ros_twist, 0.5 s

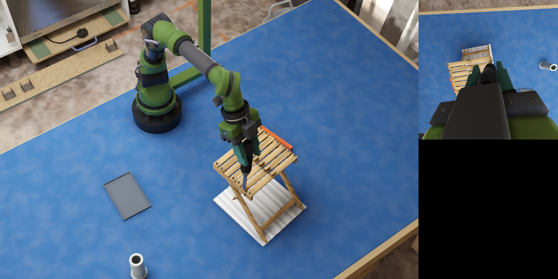R 504 -12 372, 38 6 -92, 16 -99 0, 34. Camera 1139 -574 1605, -48 33 -81, 57 82 0

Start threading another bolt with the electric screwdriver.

twist: {linear: {x: -0.014, y: 0.095, z: -0.010}, angular: {x: -0.58, y: -0.09, z: -0.01}}
gripper: {position: 0.000}
